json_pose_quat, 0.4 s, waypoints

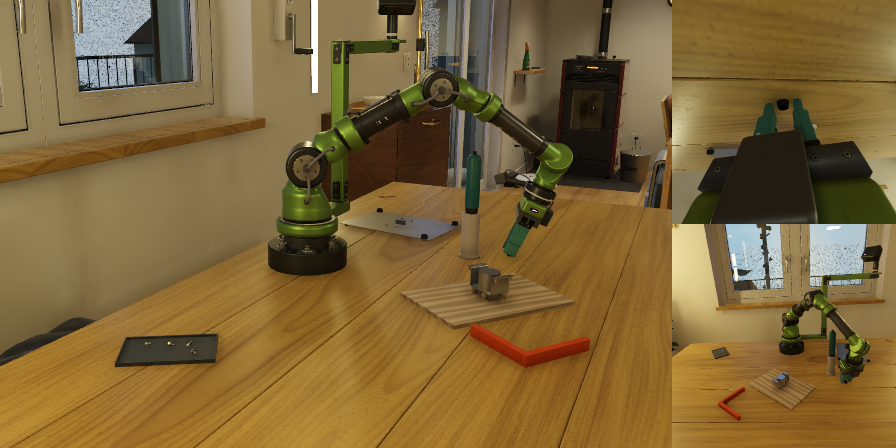R 377 259 779, -36 -10 -93, 26 -97 0, 26. Camera 716 -1305 1244, -43 87 -26, 90 45 1
{"arm": {"position": [0.377, 0.259, 0.779], "rotation": [0.025, 0.973, 0.126, -0.190], "gripper": 0.026}}

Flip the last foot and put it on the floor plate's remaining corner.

{"arm": {"position": [0.377, 0.260, 0.778], "rotation": [0.024, 0.973, 0.126, -0.189], "gripper": 0.000}}
